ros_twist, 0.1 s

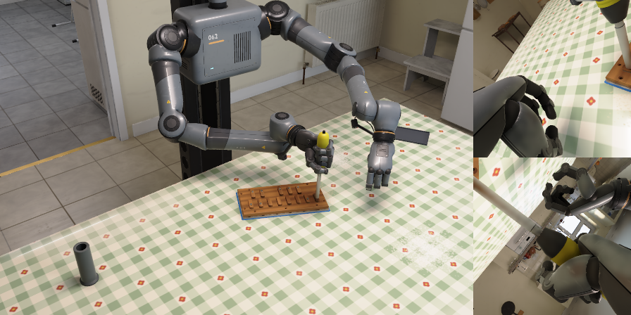R 711 -52 181, 84 -54 -3, 54 84 -1, 0, tips 38 58 105, 24 37 70, 6 36 70, -13 33 63. L 744 120 70, 0 0 -100, -72 69 -1, 1, tips 18 -34 107, 25 -59 109, 6 -44 75, -13 -41 66. Base. Camera 1553 -823 950, -72 43 -55, 52 86 -2

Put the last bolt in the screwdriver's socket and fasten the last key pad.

right_twist: {linear: {x: 0.000, y: 0.000, z: 0.000}, angular: {x: 0.00, y: 0.00, z: 0.00}}
right_gripper: {position: 0.000}
right_thumb: {thumb_x: 0.000, thumb_y: 0.000, thumb_z: 0.000}
right_index: {index_x: 0.000, index_y: 0.000, index_z: 0.000}
right_middle: {middle_x: 0.000, middle_y: 0.000, middle_z: 0.000}
right_ring: {ring_x: 0.000, ring_y: 0.000, ring_z: 0.000}
left_twist: {linear: {x: 0.000, y: 0.000, z: 0.000}, angular: {x: 0.00, y: 0.00, z: 0.00}}
left_gripper: {position: 0.001}
left_thumb: {thumb_x: 0.000, thumb_y: 0.000, thumb_z: 0.000}
left_index: {index_x: 0.000, index_y: 0.000, index_z: 0.000}
left_middle: {middle_x: 0.000, middle_y: 0.000, middle_z: 0.000}
left_ring: {ring_x: 0.000, ring_y: 0.000, ring_z: 0.000}
cmd_vel: {linear: {x: 0.000, y: 0.000}, angular: {z: 0.00}}
